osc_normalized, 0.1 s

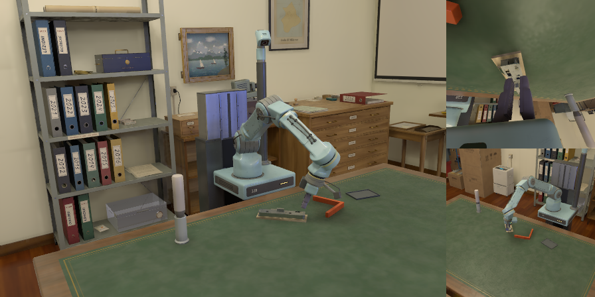R 647 -150 66, -24 -26 -94, 71 -70 2, 11. Base. Camera 1636 -1053 608, -84 49 -24, 51 86 -4

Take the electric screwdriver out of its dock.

[0.000, 0.000, 0.000, 0.000, 0.000, 0.000, 0.69, 0.000, -0.097, 0.000]
